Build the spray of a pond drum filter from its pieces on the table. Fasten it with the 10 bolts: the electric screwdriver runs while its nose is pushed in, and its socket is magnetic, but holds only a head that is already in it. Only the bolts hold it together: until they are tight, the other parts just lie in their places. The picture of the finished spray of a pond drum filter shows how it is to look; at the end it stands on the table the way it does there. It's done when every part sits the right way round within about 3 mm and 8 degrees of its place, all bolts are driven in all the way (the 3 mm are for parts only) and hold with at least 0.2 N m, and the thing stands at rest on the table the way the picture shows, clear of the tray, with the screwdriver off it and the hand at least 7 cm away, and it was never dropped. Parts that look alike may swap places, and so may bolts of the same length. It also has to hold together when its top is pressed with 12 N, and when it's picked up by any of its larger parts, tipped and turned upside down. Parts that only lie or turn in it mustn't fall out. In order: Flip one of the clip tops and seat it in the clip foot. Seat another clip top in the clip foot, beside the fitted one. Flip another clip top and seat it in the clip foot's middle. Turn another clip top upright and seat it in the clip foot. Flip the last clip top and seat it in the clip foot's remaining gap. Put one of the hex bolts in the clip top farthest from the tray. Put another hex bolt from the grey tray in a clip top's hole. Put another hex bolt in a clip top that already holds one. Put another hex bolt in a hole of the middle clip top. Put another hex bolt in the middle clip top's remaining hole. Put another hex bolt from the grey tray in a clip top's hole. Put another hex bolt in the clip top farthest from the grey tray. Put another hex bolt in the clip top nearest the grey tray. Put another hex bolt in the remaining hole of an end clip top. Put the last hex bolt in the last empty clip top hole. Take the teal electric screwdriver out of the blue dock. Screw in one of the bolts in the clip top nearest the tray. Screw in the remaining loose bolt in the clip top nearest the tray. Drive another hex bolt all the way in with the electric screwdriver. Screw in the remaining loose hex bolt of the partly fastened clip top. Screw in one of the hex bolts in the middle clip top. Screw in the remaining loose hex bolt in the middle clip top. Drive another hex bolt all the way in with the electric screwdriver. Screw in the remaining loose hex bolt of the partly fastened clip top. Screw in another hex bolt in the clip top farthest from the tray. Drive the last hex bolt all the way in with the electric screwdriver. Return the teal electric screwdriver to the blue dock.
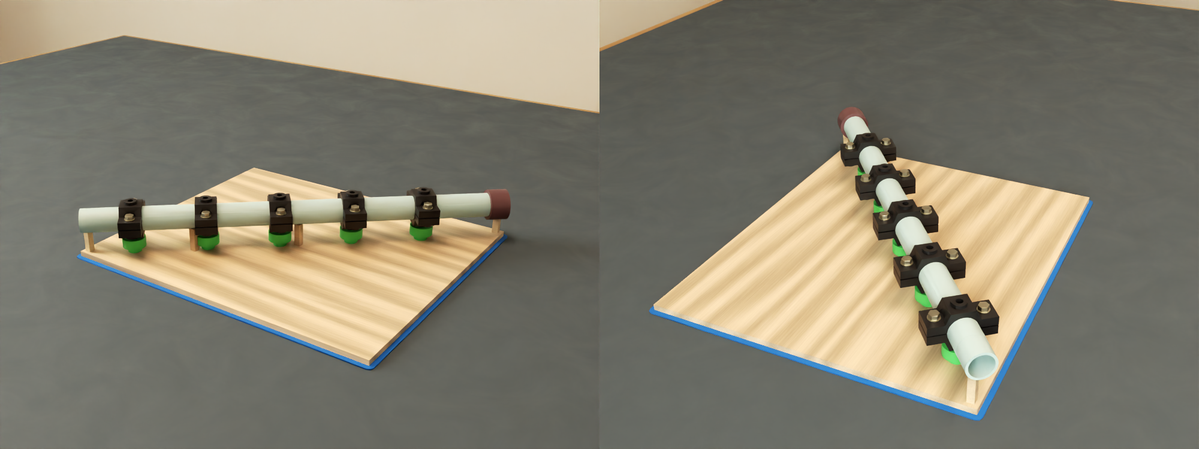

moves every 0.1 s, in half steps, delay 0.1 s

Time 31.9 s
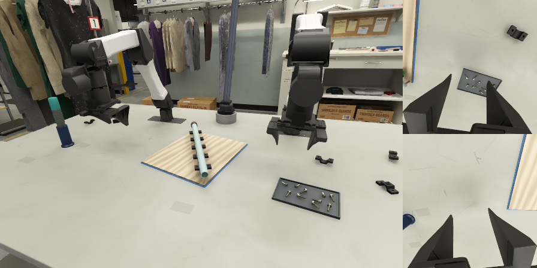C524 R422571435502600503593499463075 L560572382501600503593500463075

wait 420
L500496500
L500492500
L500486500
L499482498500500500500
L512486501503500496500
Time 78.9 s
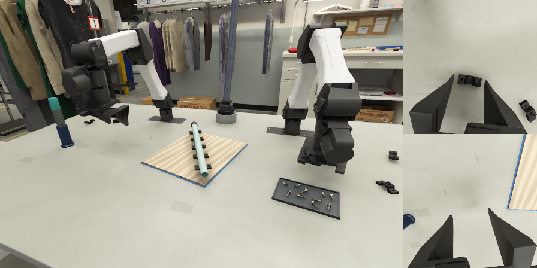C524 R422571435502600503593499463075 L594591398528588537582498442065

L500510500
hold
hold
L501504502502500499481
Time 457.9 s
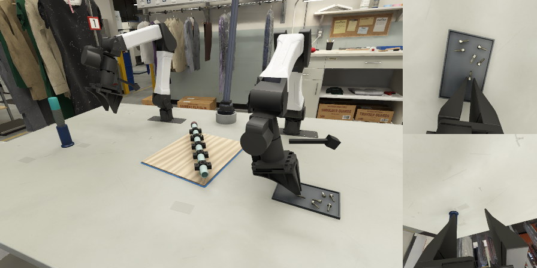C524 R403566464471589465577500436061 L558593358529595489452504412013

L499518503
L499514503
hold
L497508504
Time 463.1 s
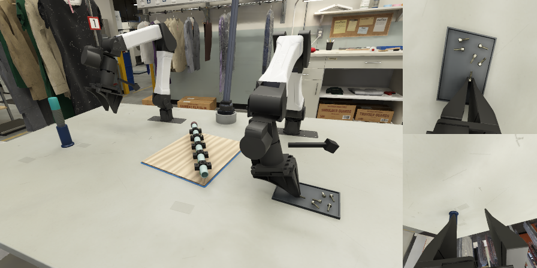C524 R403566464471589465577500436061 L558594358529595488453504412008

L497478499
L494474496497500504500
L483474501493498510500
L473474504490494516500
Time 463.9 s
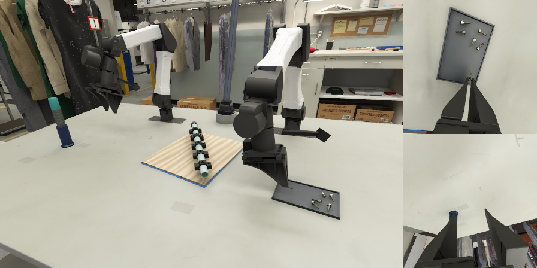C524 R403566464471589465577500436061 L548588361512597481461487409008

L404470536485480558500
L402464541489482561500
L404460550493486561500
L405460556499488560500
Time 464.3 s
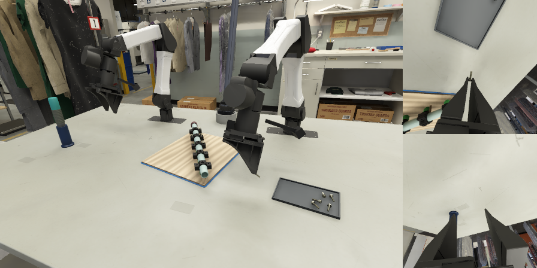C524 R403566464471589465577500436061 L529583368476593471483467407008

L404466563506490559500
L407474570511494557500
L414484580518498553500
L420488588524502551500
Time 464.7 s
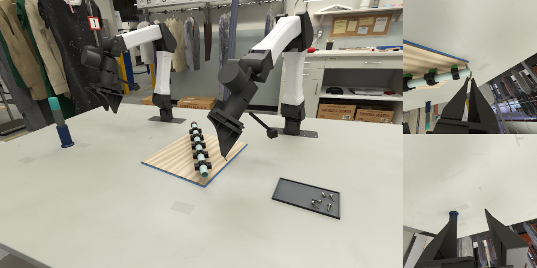C524 R403566464471589465577500436061 L510577381444578473502468405008

L428488596528504546500
L436484599529508544500
L448484595529510537500
L459486588528510531500
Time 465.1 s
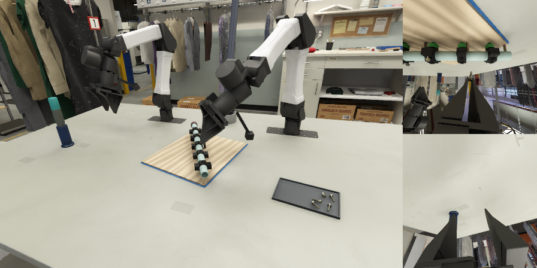C524 R403566464471589465577500436061 L496575399421560489506489401008

L471494575523510525500
L479506563517508518500
L488518545511506510500
L492524530507502506500
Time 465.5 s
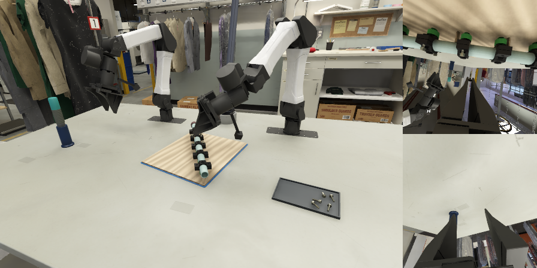C524 R403566464471589465577500436061 L491575413412548501501504400008

L496524515
L499522507502500499500
L500516504
L500512504
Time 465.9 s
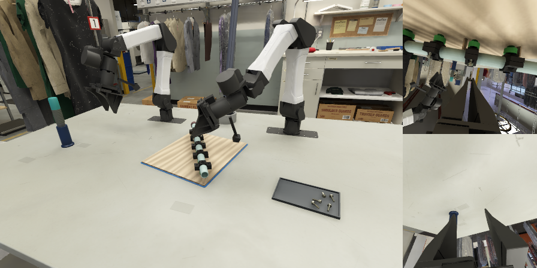C524 R403566464471589465577500436061 L490579415412547503500505400008

hold
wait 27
L501508502
L501512502
L502514504
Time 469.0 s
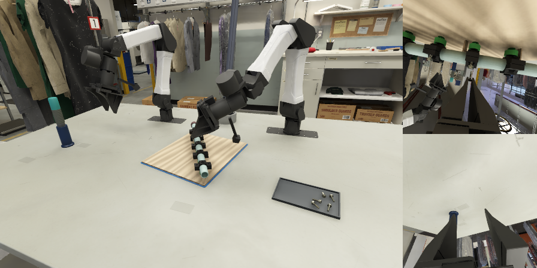C524 R403566464471589465577500436061 L490579416412547503500506400008

L500514504
L499512503
L501512502
L501512502
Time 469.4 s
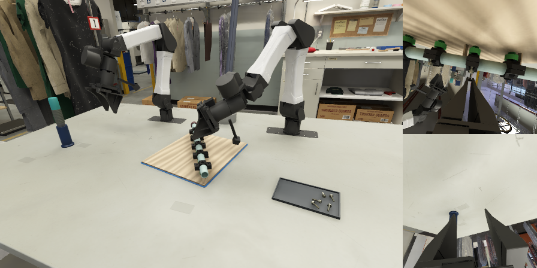C524 R403566464471589465577500436061 L490581416412547503500506400008

L501512502
L500512500
hold
L501510502
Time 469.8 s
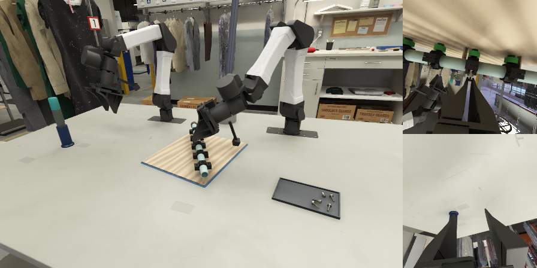C524 R403566464471589465577500436061 L490583416412547503500506400008

L501510502
L500510504
L501512502
hold
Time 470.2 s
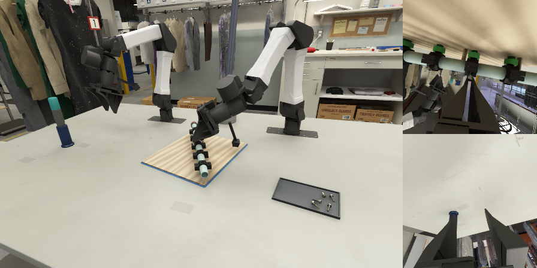C524 R403566464471589465577500436061 L490583416411546503500505400008

L503508501
hold
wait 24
L503506501501500497514
L503506501501500497504
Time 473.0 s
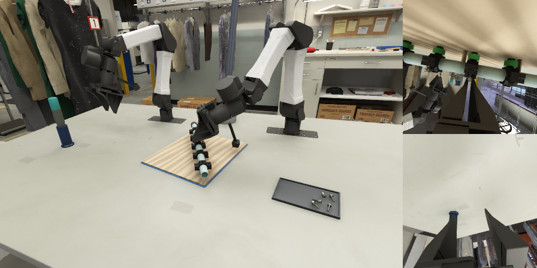C524 R403566464471589465577500436061 L490584416412547503500505400008

hold
L499502503500500500500
hold
hold
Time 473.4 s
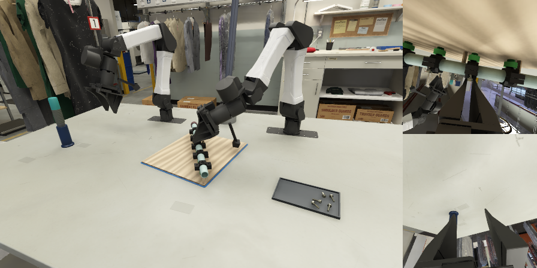C524 R403566464471589465577500436061 L490584416412547503500506400012

hold
hold
hold
hold
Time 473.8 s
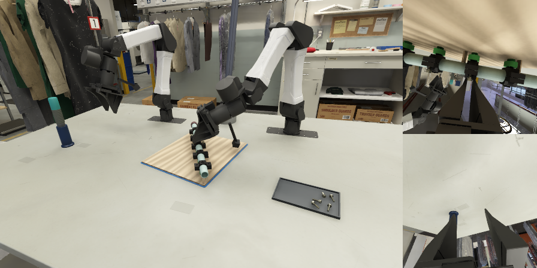C524 R403566464471589465577500436061 L490584416412547503500506400012

hold
hold
hold
hold
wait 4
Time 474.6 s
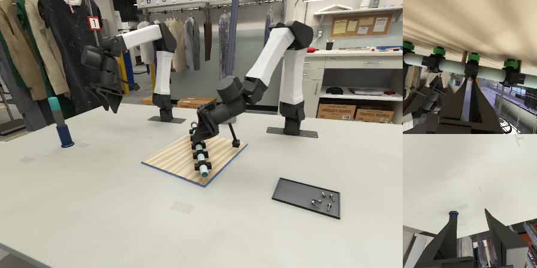C524 R403566464471589465577500436061 L490584416412547503500506400012

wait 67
L500500500
L499492498
L498484501500500500500
L496476502
L496468497
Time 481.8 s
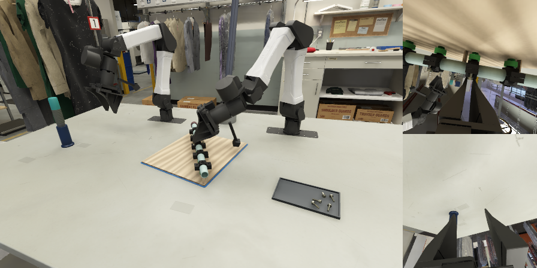C524 R403566464471589465577500436061 L490583417412548503500506400012

L497460493
L500452487502494499500
L509446472511484495500
L523454450521468488500
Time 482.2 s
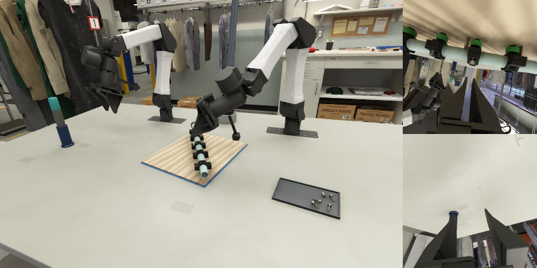C524 R403566464471589465577500436061 L490576415412548502502508400012

L538484429533452480500
L549512420542440476500
L553524415544434477500
L558526417544432477505
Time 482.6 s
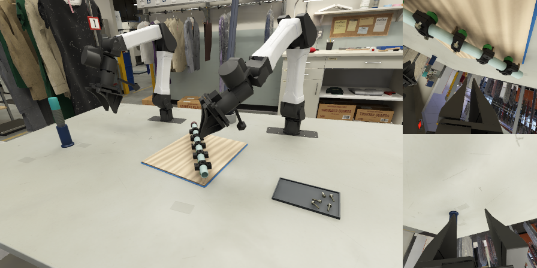C524 R403566464471589465577500436061 L497574403420559488532525408012

L562526420543430480500
L566524425542430480500
L572524427540428481500
L575522429538426482500
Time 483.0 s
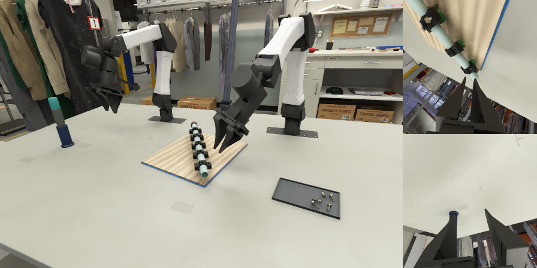C524 R403566464471589465577500436061 L509579388439575475572540444017

L579522434536426483500
L584520439534424484504
L590518442532424483500
L594518445531422481500
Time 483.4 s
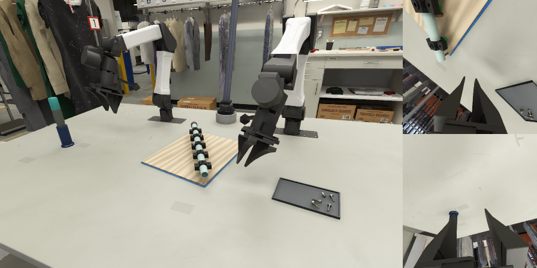C524 R403566464471589465577500436061 L527583373466589470593536504021

L599518447529422482500
L601516452527422483500
L605516460525422482500
L606514466522424481504
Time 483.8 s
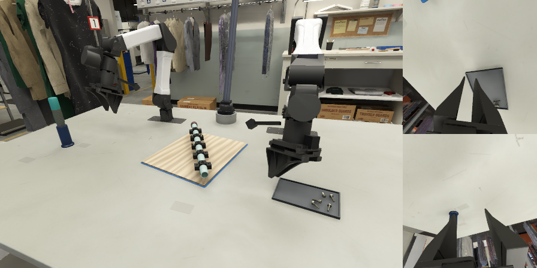C524 R403566464471589465577500436061 L546586364493597477579520558021

L603512474519430480500
L594510480516438482500
L582510486513446485500
L566510491509458487500
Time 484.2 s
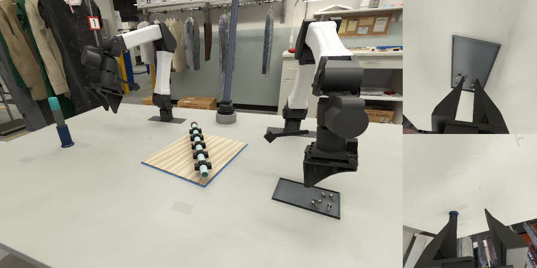C524 R403566464471589465577500436061 L565588359513599491546503589025

L550510494508468489500
L536512496506478493504
L521516497503488496500
L510516498501494497497
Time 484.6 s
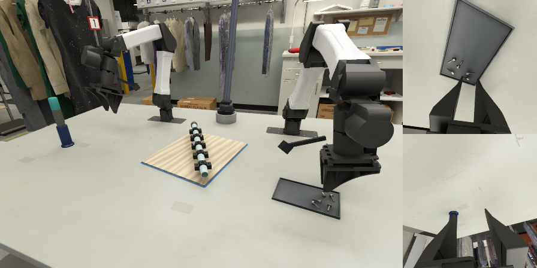C524 R403566464471589465577500436061 L574590358519598498529496596029

L503514501
L504512503
L504510503502500499500
hold
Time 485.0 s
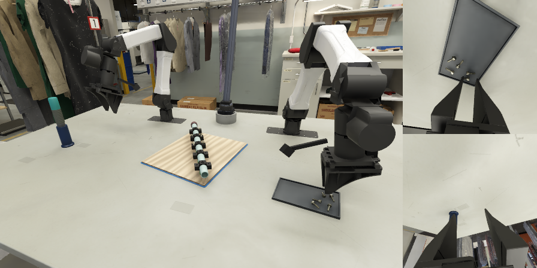C524 R403566464471589465577500436061 L574591358520598498527496596026

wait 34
L501510502
L500516500500498500500
L501522502
L498522501502498499500
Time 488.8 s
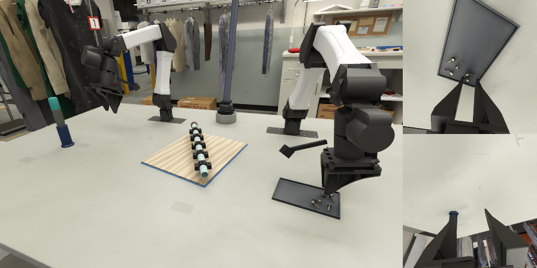C524 R403566464471589465577500436061 L574592358520598498526496596026

L503522501
L501518502
L498512501
L502510499500500500500
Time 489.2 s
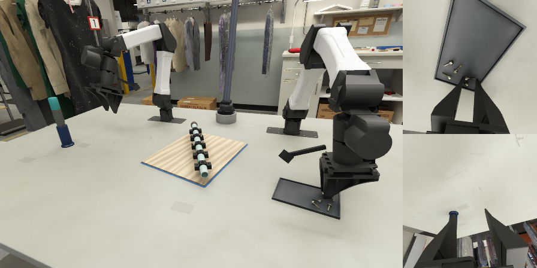C524 R403566464471589465577500436061 L574595358520598499526496597026

L500508500500500500490
hold
L498508501
L498508501502500499494
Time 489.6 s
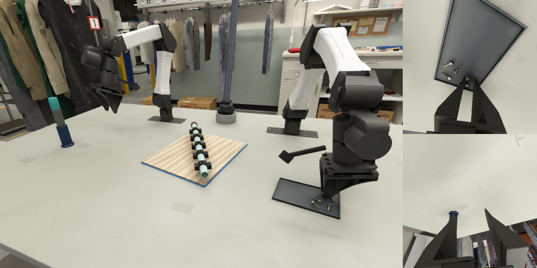C524 R403566464471589465577500436061 L575596358520598499526496597020

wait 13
L500498500500500500500
L500486500
L499480498
L498476496
L490482498498510501500
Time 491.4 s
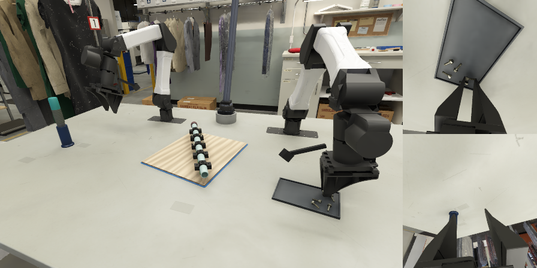C524 R403566464471589465577500436061 L574594358520598500526495596019

L487490501499522503500
L481494507500538504500
L477494508500552504500
L476494511502568504500
